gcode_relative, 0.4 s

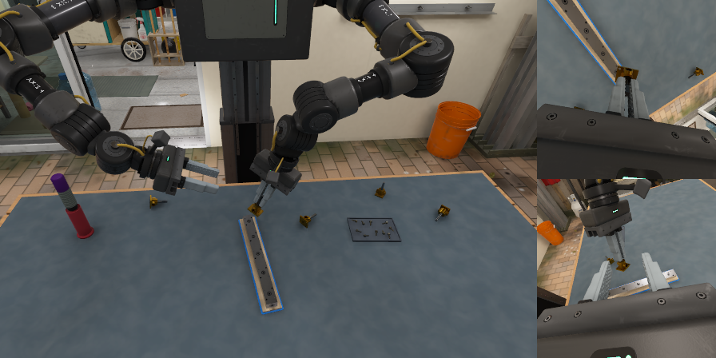R 480 -98 301, 0 91 -41, 100 0 0, 46. L 451 13 206, -1 -37 -93, -59 -75 30, 7. Camera 1056 -33 777, -77 8 -64, 10 100 1

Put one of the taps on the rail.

T1 G91 G1 X-0.2 Y-7.1 Z2.0
T2 G91 G1 X-20.1 Y-11.1 Z-53.2 A12.9 B-3.7 C-24.8 S0.0
